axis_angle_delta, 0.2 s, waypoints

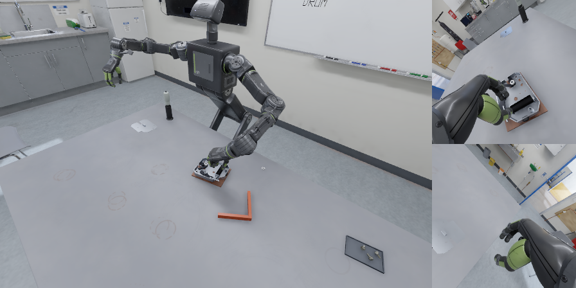R 467 -378 243, 0 0 -100, 97 25 0, 37, tips 15 21 124, 24 73 125, 6 73 125, -10 40 66, -21 39 59. L 450 430 75, -3 -6 -100, -27 96 -5, 24, tips 15 -27 124, 24 -66 125, 7 -65 125, -10 -41 61, -22 -40 55. Base. Camera 945 833 714, -59 -50 -63, -66 75 2

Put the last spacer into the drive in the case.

right position: 0.0 0.0 0.0; rotation: 0.70 0.69 0.20 0.3; gripper: 3.7; thumb: 0.0 -0.1 0.0; index: 0.0 0.1 0.1; middle: 0.0 0.0 0.0; ring: 0.0 0.1 -0.1; little: 0.0 0.0 0.0
left position: 0.2 -0.1 2.4; rotation: 0.27 0.88 0.39 0.1; gripper: 2.3; thumb: 0.0 -0.1 0.0; index: 0.0 -0.1 0.0; middle: 0.0 0.0 0.0; ring: 0.0 0.1 0.1; little: 0.0 0.0 0.3
base: 0.0 -0.1 0.0
